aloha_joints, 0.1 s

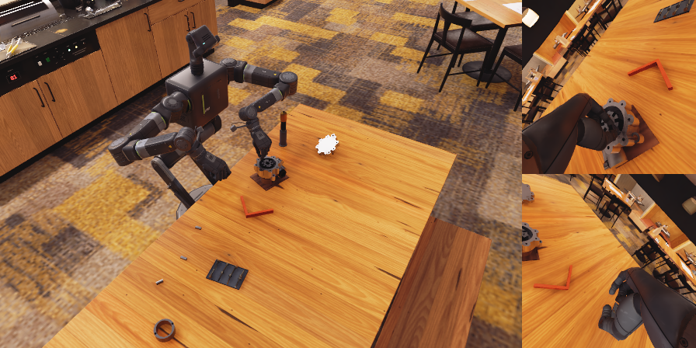R joints 69 85 -45 109 93 -74 4, 430 -405 303, 0 0 -100, 94 34 0, 11, tips 17 29 106, 18 66 108, 7 43 74, -10 40 66, -21 39 59. L joints 89 16 -96 118 48 -85 85, 395 -41 147, -1 7 -100, -94 33 3, 0, tips 15 -36 124, 16 -57 126, 6 -45 65, -10 -42 58, -21 -41 52. Torso joints 276. Base. Camera 1228 -1264 1383, -42 61 -67, 83 55 -2
[1.558, 0.281, -1.671, 2.052, 0.837, -1.485, 1.478, 0.00, 0.015, -0.036, 0.124, 0.016, -0.057, 0.126, 0.006, -0.045, 0.065, -0.010, -0.042, 0.058, -0.021, -0.041, 0.052, 1.210, 1.485, -0.789, 1.900, 1.615, -1.290, 0.069, 0.11, 0.017, 0.029, 0.106, 0.018, 0.066, 0.108, 0.007, 0.043, 0.074, -0.010, 0.040, 0.066, -0.021, 0.039, 0.059, 0.276, 0.000, 0.000, 0.000]

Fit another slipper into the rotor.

[1.549, 0.288, -1.678, 2.055, 0.818, -1.482, 1.489, 0.00, 0.016, -0.044, 0.122, 0.017, -0.049, 0.123, 0.006, -0.045, 0.065, -0.010, -0.041, 0.058, -0.021, -0.041, 0.052, 1.210, 1.484, -0.789, 1.900, 1.615, -1.290, 0.069, 0.11, 0.017, 0.029, 0.106, 0.018, 0.066, 0.108, 0.007, 0.043, 0.074, -0.010, 0.041, 0.065, -0.021, 0.039, 0.060, 0.276, 0.000, 0.000, 0.000]
